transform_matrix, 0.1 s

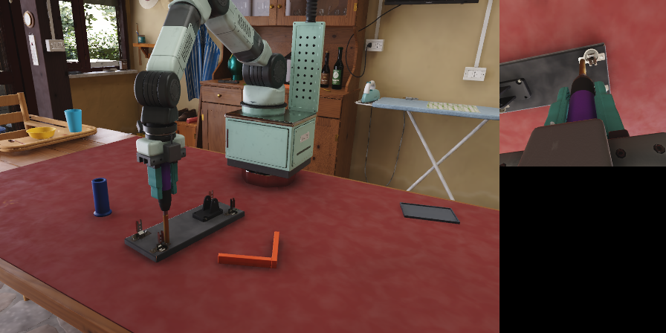R 566 28 915, 0 0 -100, 99 -15 0, 30. Camera 1125 572 1240, -82 -47 -33, -51 86 2
matrix: 0.153 0.988 0.002 0.566 0.988 -0.153 0.004 0.028 0.004 0.001 -1.000 0.915; gripper: 0.030

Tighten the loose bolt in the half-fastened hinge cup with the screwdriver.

matrix: 0.153 0.988 0.004 0.565 0.988 -0.153 -0.001 0.028 0.000 0.004 -1.000 0.916; gripper: 0.000
